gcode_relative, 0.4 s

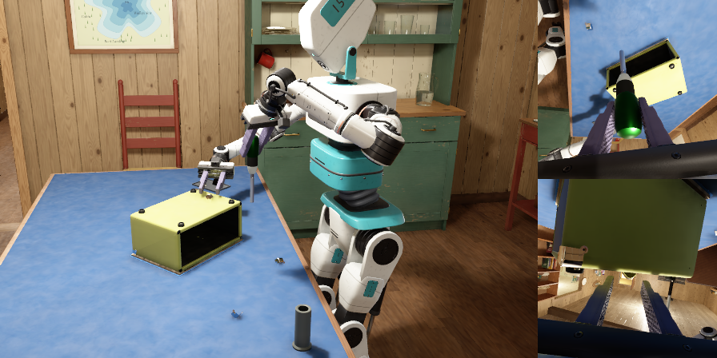R 502 -100 175, 39 90 -18, -92 40 -1, 46. L 443 191 391, 15 -53 -83, 96 27 1, 38. Base. Camera 888 1641 829, -31 -89 -33, -95 32 1

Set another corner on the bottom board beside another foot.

T1 G91 G1 X3.6 Y3.1 Z19.9 A-13.5 B-3.9 C10.7 S43.0
T2 G91 G1 X0.0 Y0.0 Z0.0 A0.0 B0.0 C0.0 S0.5
